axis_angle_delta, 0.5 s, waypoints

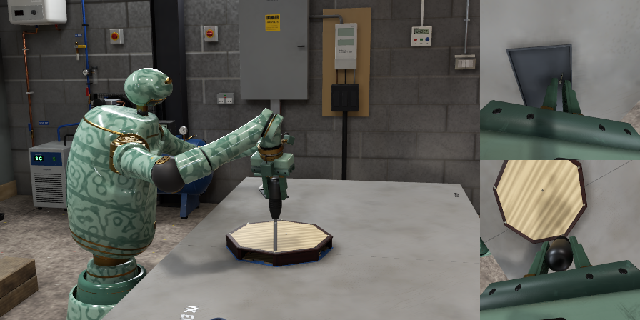R 556 -398 970, 12 24 -96, 87 -49 -1, 36. L 592 397 775, 0 0 -100, -98 17 0, 11. Base. Camera 417 -1952 1373, 3 98 -19, 100 -3 -2

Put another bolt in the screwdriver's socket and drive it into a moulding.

right position: 0.0 0.0 -0.5; rotation: 0.49 -0.86 -0.16 0.8; gripper: 2.6
left position: 0.0 0.0 0.0; rotation: -0.31 0.23 0.92 0.6
base: 0.0 0.0 0.0
